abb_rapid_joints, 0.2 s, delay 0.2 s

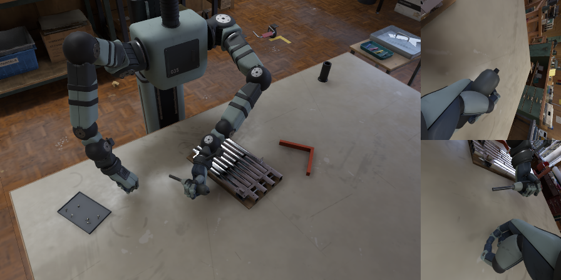R joints 140 28 -31 116 -25 -13 -78, 388 -377 20, -16 -17 -97, 70 68 -24, 0, tips 15 33 90, 16 43 91, 5 37 54, -9 36 48. L joints 82 -1 66 75 -5 21 67, 555 -242 87, 28 -93 22, -51 5 86, 0, tips 31 -55 86, 17 -28 62, 5 -27 61, -7 -24 57. Torso joints 630. Base. Camera 1101 -506 939, -59 38 -71, 54 84 1
T_ROB_R: MoveAbsJ [140.5,27.7,-31.1,115.6,-25.1,-13.2,-78.3], vmax, fine, tool0;
T_ROB_R: g_MoveTo 0.0;
T_ROB_R: Set_thumb [15.1,32.7,90.2];
T_ROB_R: Set_index [16.4,43.4,91.5];
T_ROB_R: Set_middle [5.3,37.4,53.6];
T_ROB_R: Set_ring [-8.7,35.7,47.7];
T_ROB_L: MoveAbsJ [82.0,-1.3,65.6,74.7,-4.9,20.8,66.8], vmax, fine, tool0;
T_ROB_L: g_MoveTo 0.0;
T_ROB_L: Set_thumb [31.4,-54.6,85.6];
T_ROB_L: Set_index [16.6,-28.1,62.0];
T_ROB_L: Set_middle [4.6,-27.2,61.2];
T_ROB_L: Set_ring [-7.2,-24.0,57.5];
Set_torso [629.7];
Set_base [0.0,0.0,0.0];

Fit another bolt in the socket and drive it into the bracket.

T_ROB_R: MoveAbsJ [136.6,24.8,-27.8,114.1,-31.8,-23.7,-97.6], vmax, fine, tool0;
T_ROB_R: g_MoveTo 0.2;
T_ROB_R: Set_thumb [14.8,37.3,88.2];
T_ROB_R: Set_index [17.2,39.2,88.5];
T_ROB_R: Set_middle [5.3,37.4,53.5];
T_ROB_R: Set_ring [-8.7,35.7,47.6];
T_ROB_L: MoveAbsJ [79.9,-3.5,66.0,74.3,-3.2,23.1,68.7], vmax, fine, tool0;
T_ROB_L: Set_thumb [28.9,-63.5,79.7];
T_ROB_L: Set_index [17.7,-37.1,45.0];
T_ROB_L: Set_middle [4.7,-37.2,47.2];
T_ROB_L: Set_ring [-7.7,-35.0,42.5];
Set_base [0.0,0.1,0.0];
